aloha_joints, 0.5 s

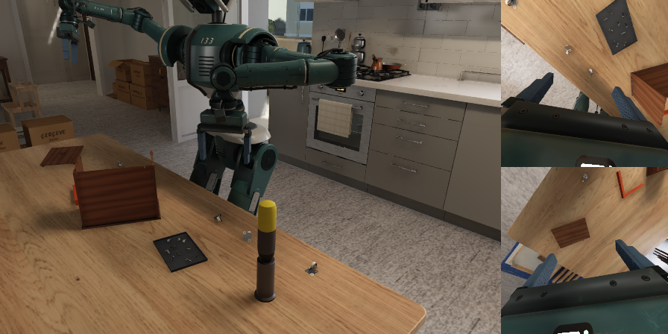R joints 15 109 -3 92 -62 90 -146, 375 -504 414, 19 15 -97, 50 83 23, 110. L joints 96 92 -99 127 -92 88 -112, 316 382 230, -1 0 -100, 54 -84 0, 110. Torso joints 435. Base. Camera 895 1104 577, -63 -68 -38, -73 68 1
[1.682, 1.599, -1.723, 2.219, -1.597, 1.537, -1.949, 1.00, 0.261, 1.895, -0.052, 1.605, -1.089, 1.576, -2.557, 1.00, 0.435, 0.000, 0.000, 0.000]

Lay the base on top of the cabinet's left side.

[1.693, 1.599, -1.712, 2.220, -1.585, 1.555, -1.949, 1.00, 0.552, 1.703, -0.486, 1.447, -1.213, 1.499, -2.576, 1.00, 0.429, 0.000, 0.000, 0.000]
